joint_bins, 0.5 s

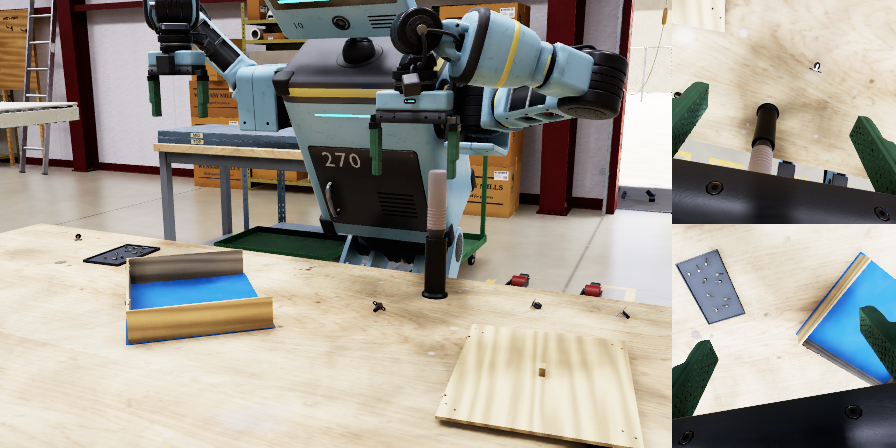R joints 27 131 27 123 135 -83 42, 359 -305 1085, 0 0 -100, 0 100 0, 110. L joints 134 51 -82 107 103 -104 62, 482 255 1014, 0 0 -100, 6 -100 0, 110. Torso joints 353. Base. Camera 1480 619 1168, -87 -44 -22, -45 89 -1

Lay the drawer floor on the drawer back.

125 128 127 130 126 131 129 255 110 146 125 81 101 133 65 255 133 128 128 128
